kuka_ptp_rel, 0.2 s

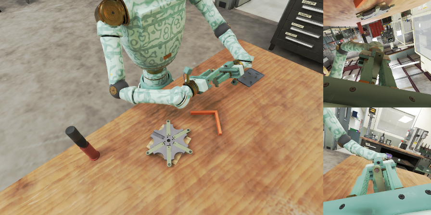R joints 36 25 -35 93 139 -67 -90, 475 -6 205, -1 100 3, 86 -1 50, 37. L joints 41 25 -43 82 146 -67 -99, 501 7 162, 0 -100 0, 87 -1 50, 17. Torso joints 293. Base. Camera 807 -522 712, -51 34 -79, 63 77 -7

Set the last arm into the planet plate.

R: PTP_REL {A1 -0.07, A2 -0.17, A3 0.09, A4 -0.25, A5 0.25, A6 -0.15, A7 -0.20}
L: GRIP(0.0)
